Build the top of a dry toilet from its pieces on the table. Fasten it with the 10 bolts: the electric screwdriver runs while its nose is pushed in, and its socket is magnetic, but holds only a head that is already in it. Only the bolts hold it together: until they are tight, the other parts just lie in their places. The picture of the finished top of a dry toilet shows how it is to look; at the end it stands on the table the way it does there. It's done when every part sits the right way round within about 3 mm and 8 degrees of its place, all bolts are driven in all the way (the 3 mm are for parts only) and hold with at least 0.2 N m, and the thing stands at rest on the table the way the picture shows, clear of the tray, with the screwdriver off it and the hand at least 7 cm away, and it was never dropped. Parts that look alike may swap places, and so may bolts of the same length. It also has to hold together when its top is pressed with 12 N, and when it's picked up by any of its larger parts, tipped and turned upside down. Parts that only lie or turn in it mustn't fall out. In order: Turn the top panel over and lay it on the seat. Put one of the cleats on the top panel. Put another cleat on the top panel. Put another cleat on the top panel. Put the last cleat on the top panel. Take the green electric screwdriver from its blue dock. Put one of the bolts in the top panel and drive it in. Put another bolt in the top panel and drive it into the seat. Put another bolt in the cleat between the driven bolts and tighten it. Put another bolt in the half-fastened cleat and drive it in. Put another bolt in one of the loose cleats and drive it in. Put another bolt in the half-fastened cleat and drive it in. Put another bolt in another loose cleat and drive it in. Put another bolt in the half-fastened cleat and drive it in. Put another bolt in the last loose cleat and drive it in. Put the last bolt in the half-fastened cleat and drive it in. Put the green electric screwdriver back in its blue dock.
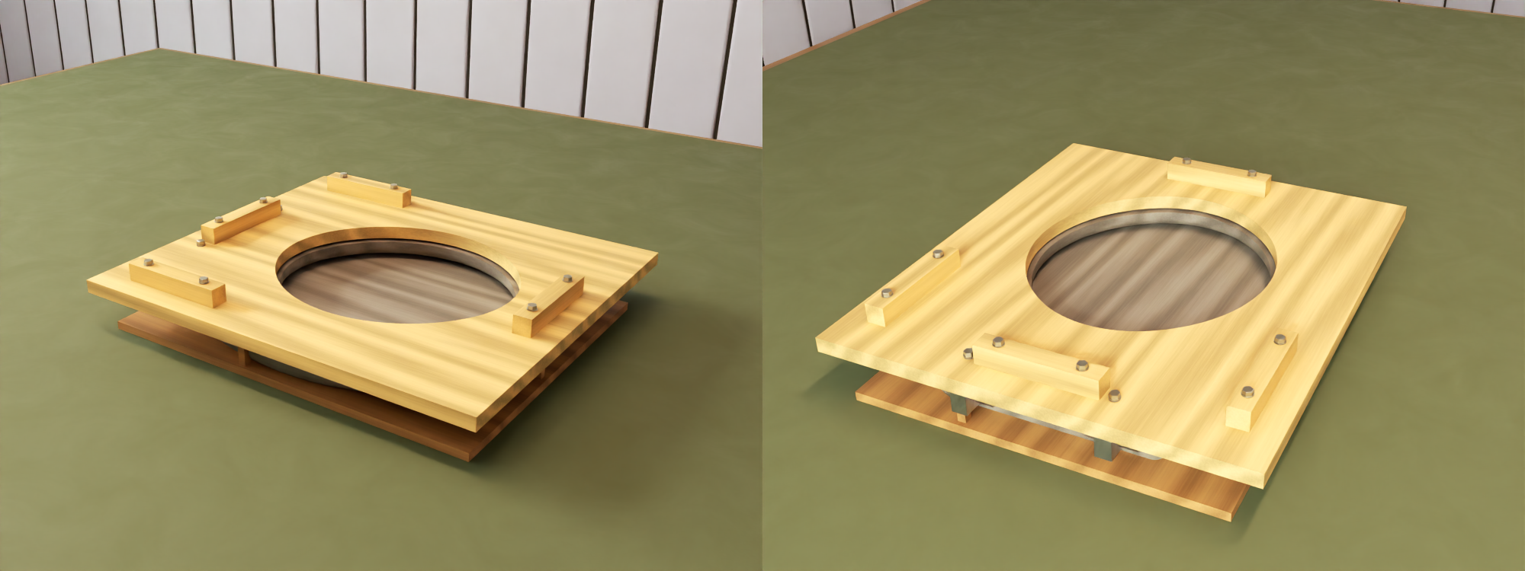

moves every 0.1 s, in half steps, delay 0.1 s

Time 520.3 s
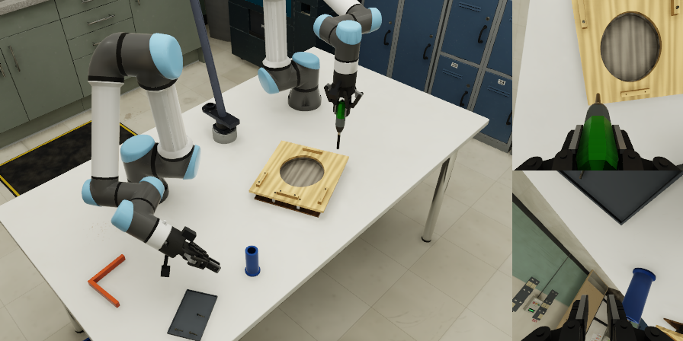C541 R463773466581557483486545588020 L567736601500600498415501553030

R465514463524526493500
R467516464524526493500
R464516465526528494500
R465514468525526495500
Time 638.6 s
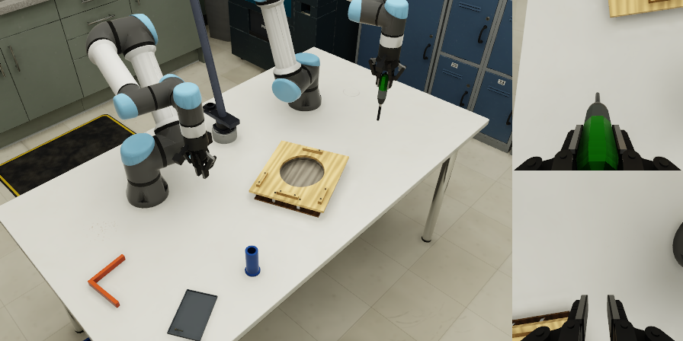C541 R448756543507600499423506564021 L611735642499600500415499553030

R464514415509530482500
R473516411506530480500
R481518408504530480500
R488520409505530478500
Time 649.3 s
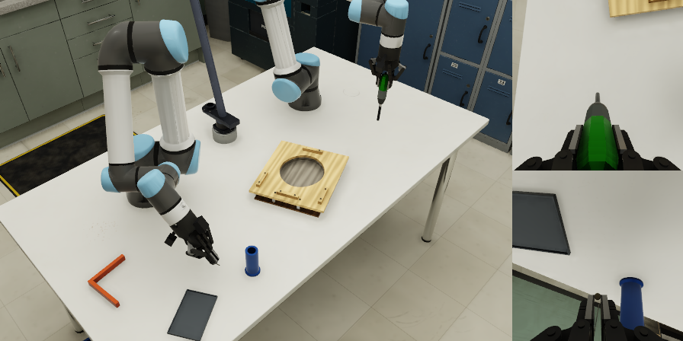C541 R464778483552581471524519595006 L611735642499600500415499553030

R551488591499486522500
R552488594499486522500
R551488596500488521500
R548486592500488521500
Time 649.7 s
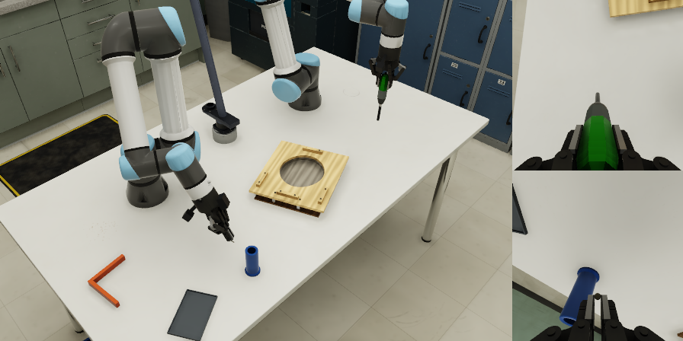C541 R474775501542587474513522597006 L611735642499600500415499553030

R549488590499486522500
R552490589499486522500
R555492588500488521500
R555490588500488521500
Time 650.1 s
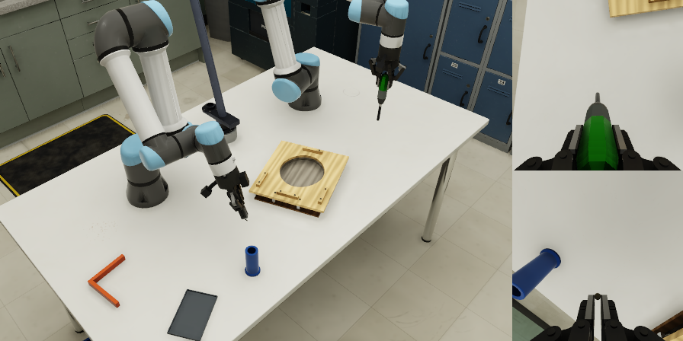C541 R486773523528593476499525597006 L611735642499600500415499553030

R555492588500488521500
R555494588500486521500
R553494588500486521500
R552492585500488521500
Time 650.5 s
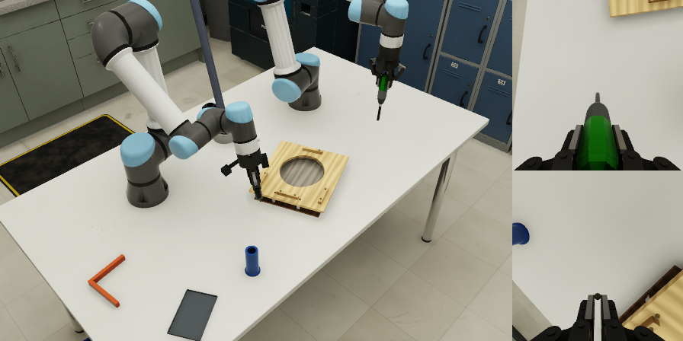C541 R498771542515596477486525596006 L611735642499600500415499553030

R552496585500488521500
R553500588500486521500
R553500588500488521500
R555500588500488521500
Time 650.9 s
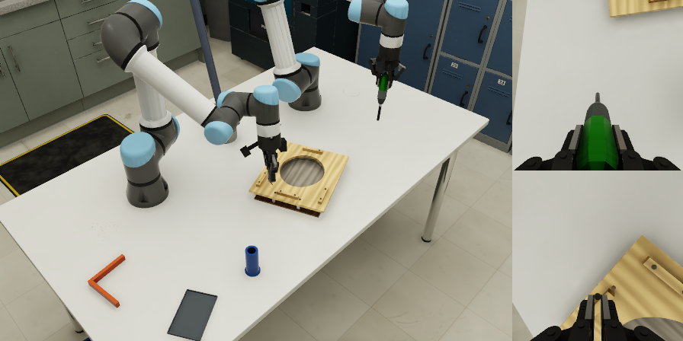C541 R508770559503597477474523594006 L611735642499600500415499553030

R554502590500488521500
R553502592500488521500
R552500594499488522500
R552500594499488522500
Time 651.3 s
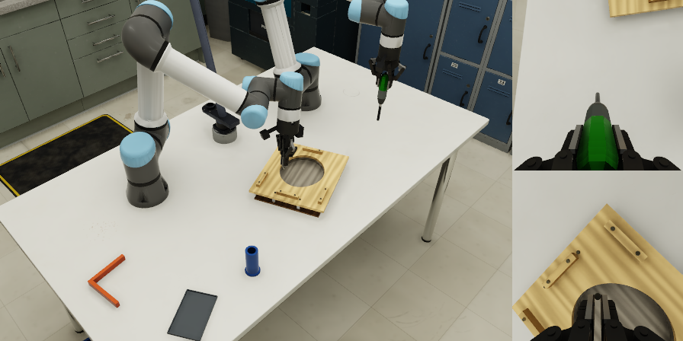C541 R519770579490596475463520591006 L611735642500600500415499553030

R552500594500488521500
R554498590502488522500
R555498588502488522500
R555500588499488522500
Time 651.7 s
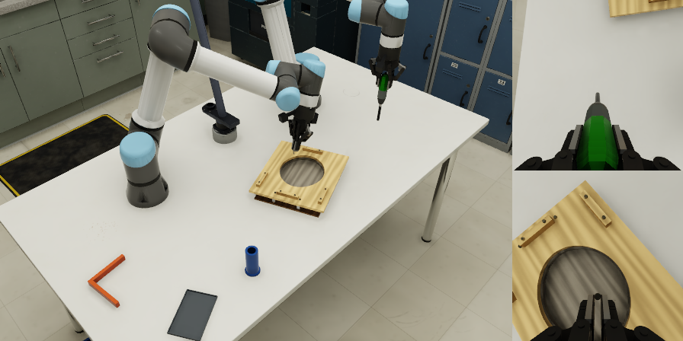C541 R532770602475593471450513586006 L611735642500600500415499553030

R550504584500488521500
R544508574501490519500
R532524549500494513500
R518540521
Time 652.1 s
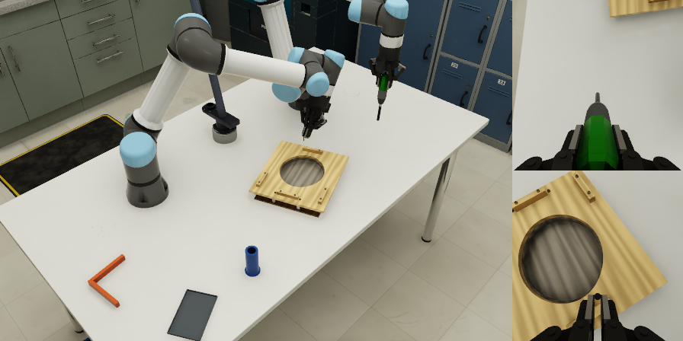C541 R542771619465588468442507581006 L611735642499600500415499553030

R508544502501500503500
R503534495
R500520496
L500498500
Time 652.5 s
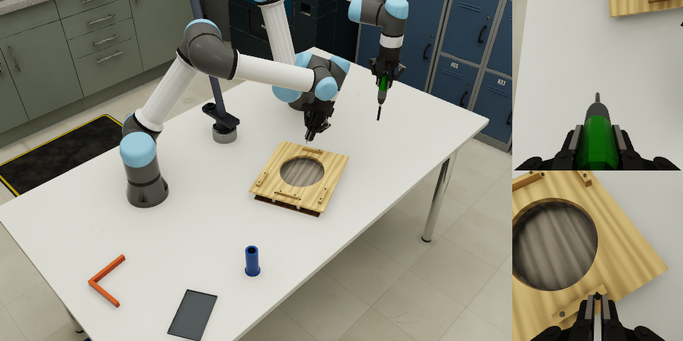C541 R543779620463587467441505581006 L611735642499600500415499553030

hold
R500500500
hold
hold
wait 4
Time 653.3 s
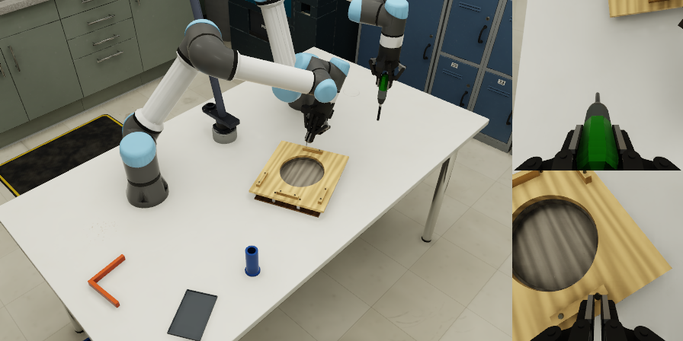C541 R543779620463587468441505581006 L611735642499600500415499553030

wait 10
R501502498
R499504497
R499506497
R501506498
R501506498
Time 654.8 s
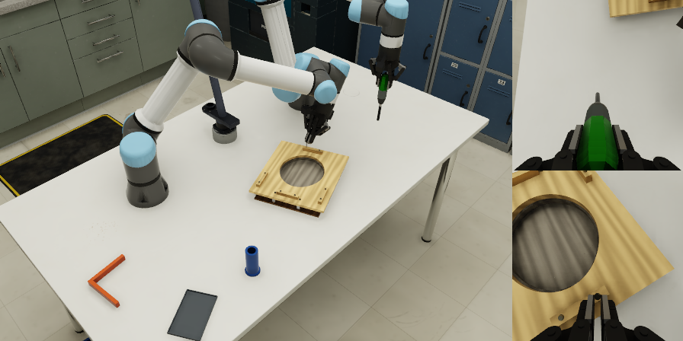C541 R543780620463587468441505581006 L611735642499600500415499553030

R500506500
R500506500
R500506500
hold
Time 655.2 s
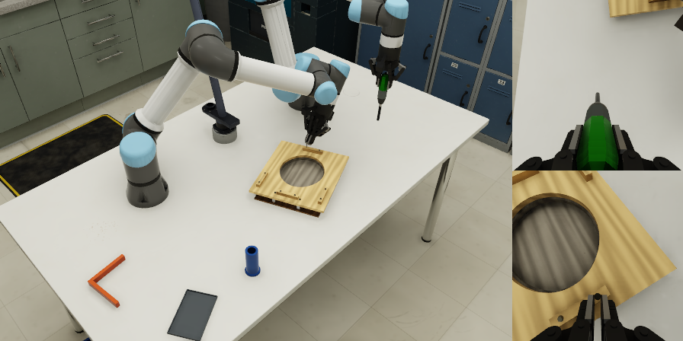C541 R543781620463587467441505581006 L611735642499600500415499553030

hold
hold
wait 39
R500502500
R500504500
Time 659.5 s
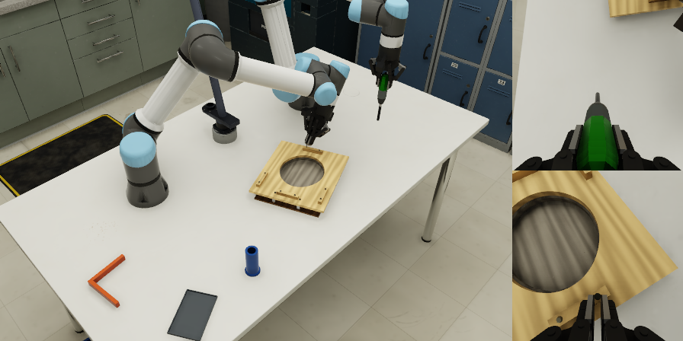C541 R543782620463587468441505581006 L611735642499600500415499553030

R500506500
R501506498
R501506498
hold
